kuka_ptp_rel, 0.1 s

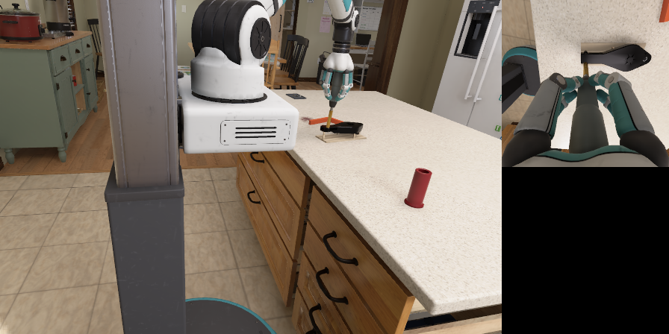R joints -44 49 69 -1 62 88, 538 467 937, 0 -1 -100, 72 -69 1, 30, tips 0 -19 148, 21 -7 148, 14 21 147, -14 20 147, -22 -7 146. Torso joints 680. Base. Camera -67 -630 1184, 25 88 -41, 97 -24 6

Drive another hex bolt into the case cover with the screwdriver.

GRIP(30.8)
SET_little({little_x 2.1, little_y 0.3, little_z 0.0})
